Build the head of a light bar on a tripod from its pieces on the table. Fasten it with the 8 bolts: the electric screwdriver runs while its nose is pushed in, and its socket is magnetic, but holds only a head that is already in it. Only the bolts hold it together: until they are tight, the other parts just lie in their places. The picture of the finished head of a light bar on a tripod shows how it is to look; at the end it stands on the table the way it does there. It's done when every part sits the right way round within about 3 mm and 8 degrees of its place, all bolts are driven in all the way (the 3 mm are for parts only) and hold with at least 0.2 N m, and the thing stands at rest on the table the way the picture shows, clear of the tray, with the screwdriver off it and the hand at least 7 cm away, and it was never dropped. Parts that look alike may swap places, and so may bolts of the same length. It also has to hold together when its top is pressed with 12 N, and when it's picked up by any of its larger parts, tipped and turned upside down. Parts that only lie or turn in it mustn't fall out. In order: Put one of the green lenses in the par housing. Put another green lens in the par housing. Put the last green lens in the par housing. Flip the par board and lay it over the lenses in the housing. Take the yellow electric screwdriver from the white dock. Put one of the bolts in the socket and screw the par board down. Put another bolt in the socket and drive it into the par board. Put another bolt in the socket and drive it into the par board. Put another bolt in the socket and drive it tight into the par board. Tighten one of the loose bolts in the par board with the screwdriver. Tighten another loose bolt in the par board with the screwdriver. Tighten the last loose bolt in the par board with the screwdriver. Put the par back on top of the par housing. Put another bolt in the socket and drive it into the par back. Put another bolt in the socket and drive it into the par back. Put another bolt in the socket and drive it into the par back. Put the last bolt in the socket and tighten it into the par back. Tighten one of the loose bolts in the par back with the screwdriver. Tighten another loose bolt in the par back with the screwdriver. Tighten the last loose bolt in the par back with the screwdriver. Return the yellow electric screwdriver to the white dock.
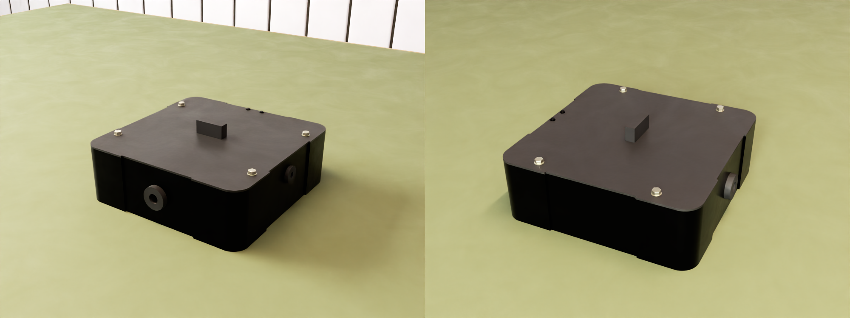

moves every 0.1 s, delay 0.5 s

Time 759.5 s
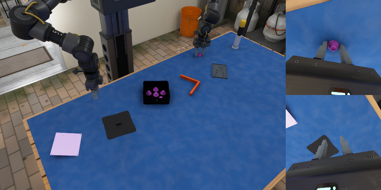C544 R435687448500600500504500600038e383588449 L597716581500600500599500517033e614602621

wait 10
L500498500
L500495500e502494500
L501488500
L500482500
L500478500
L500478501
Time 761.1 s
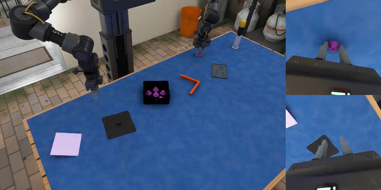C544 R435687448500600500504500600038e383588449 L597716581500600500599500517032e615602621

L500480501
L500485500
L500490499
hold
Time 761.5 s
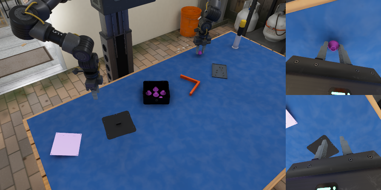C544 R435687448500600500504500600038e383588449 L598708581500600500599500517032e615598623

hold
hold
hold
hold
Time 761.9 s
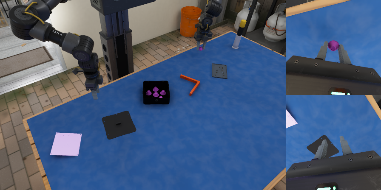C544 R435687448500600500504500600038e383588449 L598703581500600500599500517032e616594625

hold
R499499500 L500500499 B500500496
R493499501500502500500 L500500494500502500500 B500500484
R482500504500504500500 L499500483500504500500 B500500465
R469501507500506500500 L496499470500506500500 B500500448
R465501508500507499500 L493498466500507500500 B500500439
R472501508500506499500e476494514 L493498472500506500500e499502472 B500500438
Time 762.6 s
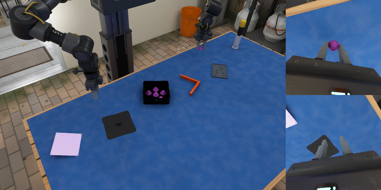C544 R434687449500600500505500600038e382588449 L598703580500600500599500516032e616594625

R486500506 L496500486 B500500444
R502499501500500500500 L502501501500500500500 B500500456
R516498494500497501500 L507501516500497500500 B500500474
R527499487500494501500 L511501527500494500500
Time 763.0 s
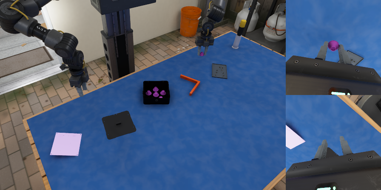C544 R402687458500600500528500596038e355587466 L592703548500600500600500492032e619596595

R531499484500493500500 L513501531499493500500
R525500487500494500500 L510500525499494500500
R514500493 L505499515
R505500497 L501499507
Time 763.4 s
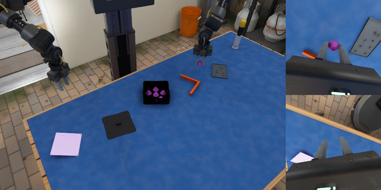C544 R389687466500600500538500592038e340586482 L587703535500600500598500482032e619596572

R501500499500499500500 L500500502501499500500
hold
R501500500 L500500500500500500500
hold
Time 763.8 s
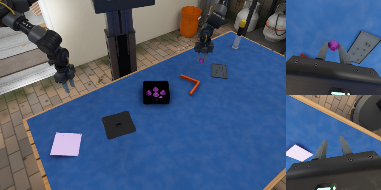C544 R399687461500600500531500595038e348587475 L591703545500600500599500490032e621594583

hold
hold
hold
hold
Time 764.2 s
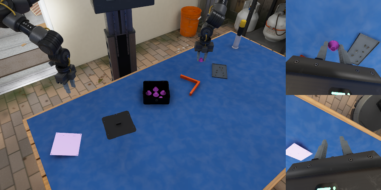C544 R399687460500600500530500595038e349587474 L591703545500600500600500490032e621594583

hold
hold
hold
hold
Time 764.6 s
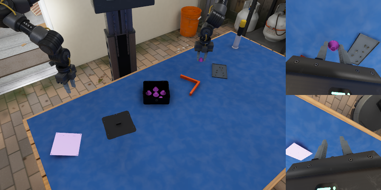C544 R399687460500600500530500595038e349587474 L591703545500600500600500490032e621594583

hold
hold
hold
hold
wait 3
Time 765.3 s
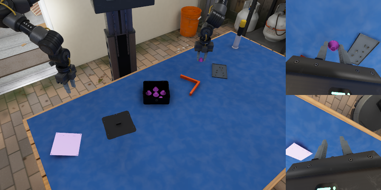C544 R399687460500600500530500595038e349587474 L591703545500600500600500490032e621594583

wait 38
L499499499
L496497497
L492495493
L487491487
L480489481
L472489475
L466490470
L462491467
L461494466e481506448
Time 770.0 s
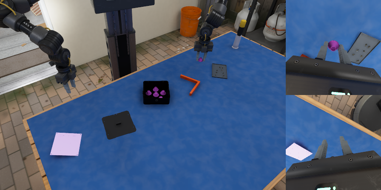C544 R399687460500600500530500595038e349587474 L588701542500600500600500490032e620595580

L460497464
L460499463
L460501464
L462500464e470505455
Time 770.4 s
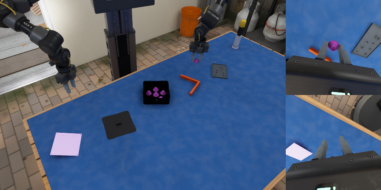C544 R399687460500600500530500595038e349587474 L575697531500600500600500490032e616597564

L461500464
L461500464
L460500465
L461500466
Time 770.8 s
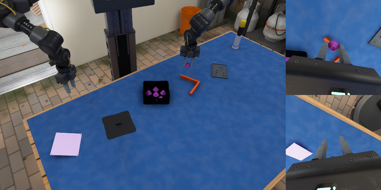C544 R399687460500600500530500595038e349587474 L560696518500600500600500490032e605601543

L462501464e461501468
L462502464
L462503463
L463504465
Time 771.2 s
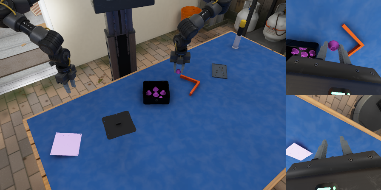C544 R399687460500600500530500595038e349587474 L544696503500600501600500490032e591603526

L463506465499499501500
L464507468
L469508473
L477507479e466500489
